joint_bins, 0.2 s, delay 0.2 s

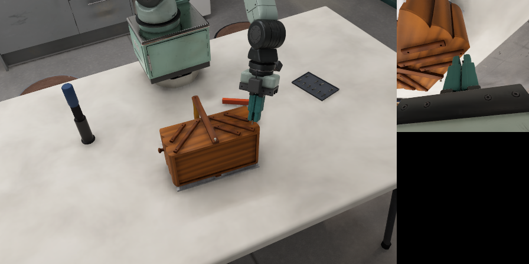R joints -41 49 -37 95 11 31 59, 563 55 199, 29 -28 -92, 77 64 4, 6. Camera 1240 -337 920, -67 22 -70, 39 92 -8

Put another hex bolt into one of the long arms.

128 129 128 129 128 127 128 0
